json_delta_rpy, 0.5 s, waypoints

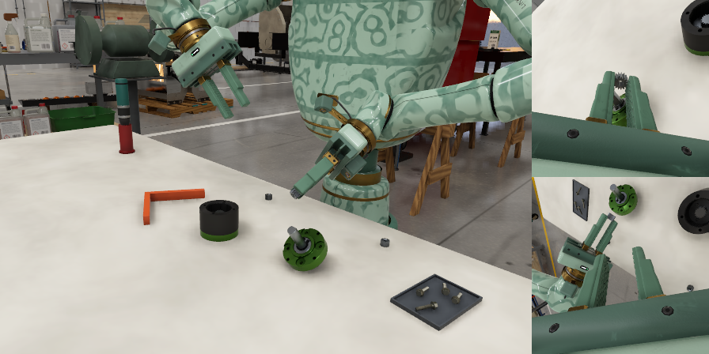R 452 38 243, -16 60 -78, 36 -70 -61, 28. L 412 165 120, 85 -13 -51, -47 -64 -62, 14. Base. Camera 915 600 367, -66 -68 -33, -72 69 3

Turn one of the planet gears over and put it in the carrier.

{"right": {"position": {"x": -37.5, "y": 86.6, "z": 49.8}, "rotation": {"roll": 15.1, "pitch": -0.1, "yaw": 8.5}}, "left": {"position": {"x": 29.6, "y": 11.0, "z": 42.9}, "rotation": {"roll": 9.7, "pitch": -31.0, "yaw": -19.5}, "grip": 0.00}}
